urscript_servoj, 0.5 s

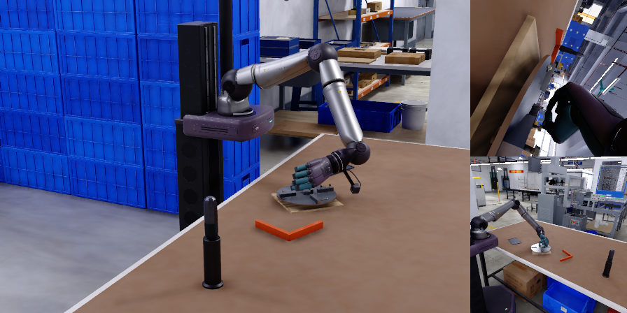R joints 5 71 -25 75 -44 78 61, 401 -331 55, -92 -18 -36, 18 -98 3, 0, tips 18 39 106, 19 52 108, 6 43 71, -10 41 63, -21 39 57. Torso joints 631. Base. Camera 1054 -1987 682, -43 86 -29, 89 45 -1
servoj([0.0854, 1.2362, -0.4279, 1.3069, -0.7736, 1.3543, 1.0637])
rq_move(255)
set_thumb([0.018, 0.039, 0.106])
set_index([0.019, 0.052, 0.108])
set_middle([0.006, 0.043, 0.071])
set_ring([-0.010, 0.041, 0.063])
set_little([-0.021, 0.039, 0.057])
set_torso([0.631])
set_base([0.000, 0.000, 0.0000])

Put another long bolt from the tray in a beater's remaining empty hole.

servoj([0.0862, 1.2459, -0.4277, 1.3093, -0.7721, 1.3466, 1.0726])
set_thumb([0.018, 0.040, 0.106])
set_middle([0.006, 0.043, 0.070])
set_little([-0.021, 0.039, 0.058])
